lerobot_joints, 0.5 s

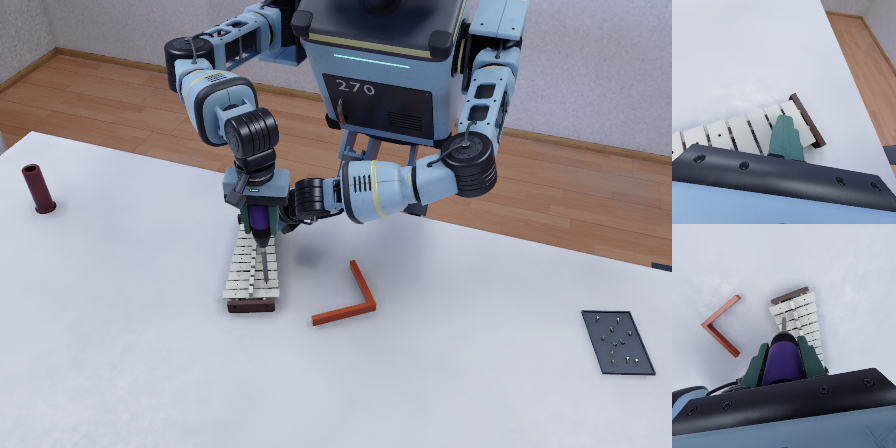R joints 126 15 -90 69 -85 93 -141, 602 -78 186, 0 -1 -100, 26 -96 1, 38. L joints 109 7 -103 82 118 -34 130, 451 -170 45, -19 -73 -66, -97 25 0, 0. Torso joints 367. Base. Camera 1372 341 965, -70 -25 -67, -33 94 0
{"right_j1.pos": 126.0, "right_j2.pos": 14.6, "right_j3.pos": -90.3, "right_j4.pos": 68.5, "right_j5.pos": -85.0, "right_j6.pos": 93.4, "right_j7.pos": -141.3, "right_grip.pos": 34, "left_j1.pos": 109.3, "left_j2.pos": 6.9, "left_j3.pos": -103.5, "left_j4.pos": 82.2, "left_j5.pos": 118.2, "left_j6.pos": -34.1, "left_j7.pos": 129.6, "left_grip.pos": 0, "t1.pos": 367.2, "forward.pos": 0.0, "left.pos": 0.0, "turn_left.pos": 0.0}

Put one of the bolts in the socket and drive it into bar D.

{"right_j1.pos": 125.9, "right_j2.pos": 14.6, "right_j3.pos": -90.3, "right_j4.pos": 68.3, "right_j5.pos": -85.1, "right_j6.pos": 93.3, "right_j7.pos": -141.4, "right_grip.pos": 1, "left_j1.pos": 109.1, "left_j2.pos": 6.5, "left_j3.pos": -104.2, "left_j4.pos": 81.6, "left_j5.pos": 117.9, "left_j6.pos": -34.4, "left_j7.pos": 129.7, "left_grip.pos": 0, "t1.pos": 367.0, "forward.pos": 0.0, "left.pos": 0.0, "turn_left.pos": 0.0}
